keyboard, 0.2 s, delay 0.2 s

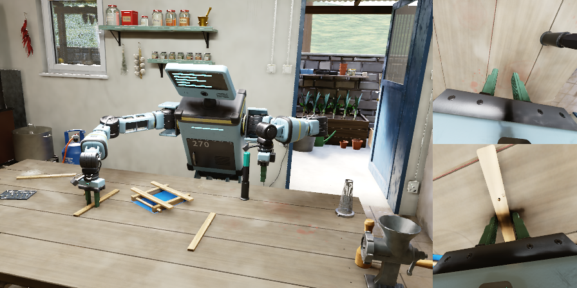R -543 679 1409, 0 100 0, -94 0 33, 33. L 218 519 1377, 0 100 0, 24 -1 97, 30. Base. Camera 691, 1 26 97, 100 -3 0

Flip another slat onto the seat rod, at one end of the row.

R> r1 x33
